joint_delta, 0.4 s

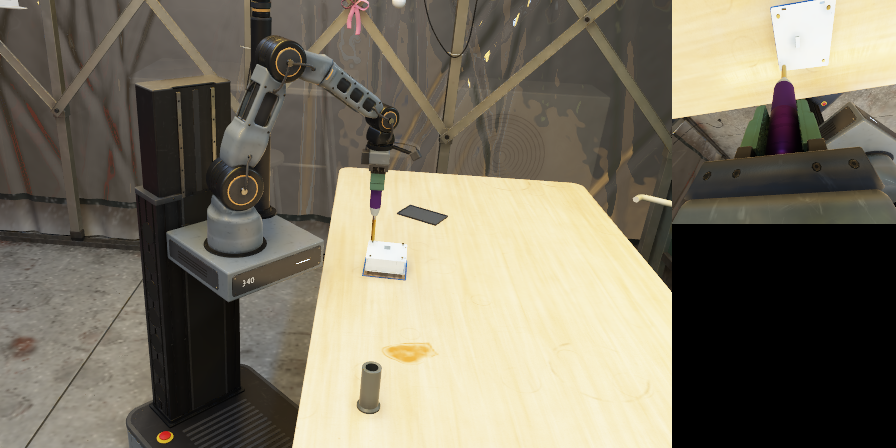R joints -76 15 109 -1 55 33, 159 404 999, 0 1 -100, 69 -73 0, 32. Torso joints 494. Base. Camera 1265 -820 1613, -65 63 -41, 68 73 5

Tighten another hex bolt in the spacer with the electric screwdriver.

R501503502501495499469 B500500500
